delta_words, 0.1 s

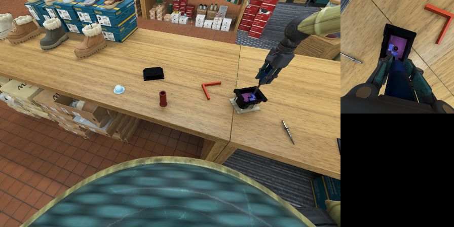R 471 467 560, -2 100 1, -19 -1 98, 31. Base. Camera 654, 0 81 59, 100 0 0

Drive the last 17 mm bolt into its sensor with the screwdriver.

R right 1 down 5 tipaway 0 close 31 B500500500
